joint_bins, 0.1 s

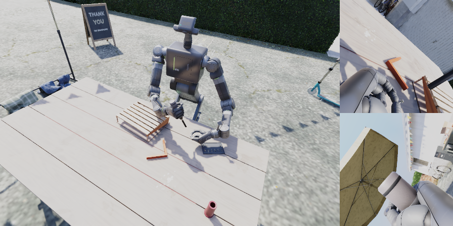R joints 41 -8 -37 68 141 -39 -7, 491 194 315, -42 75 51, 90 40 16, 0, tips 36 63 103, 20 35 72, 5 35 73, -9 29 69, -20 28 68. L joints 11 35 0 82 109 -65 11, 470 250 80, -11 -98 -16, -98 8 18, 0, tips 18 -41 105, 19 -54 107, 6 -45 63, -10 -43 56, -22 -42 51. Torso joints 271. Base. Camera 1292 431 948, -70 -29 -65, -42 90 5

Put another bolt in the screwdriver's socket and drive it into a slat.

130 126 125 124 134 129 123 0 128 128 128 128 128 128 128 128 128 128 128 128 128 128 128 128 128 127 131 127 130 133 0 128 128 128 128 128 128 128 128 128 128 128 128 128 128 128 128 128 128 128
